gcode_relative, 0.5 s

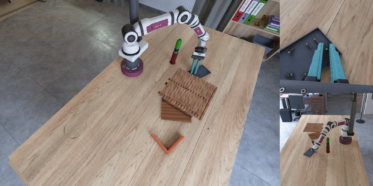R 401 221 17, 26 -69 -68, -94 -35 0, 13. Camera 410 -489 725, -28 41 -87, 82 57 0

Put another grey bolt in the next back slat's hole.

G91 G1 X-0.9 Y-0.6 Z-1.0 A0.0 B0.0 C0.5 S0.2
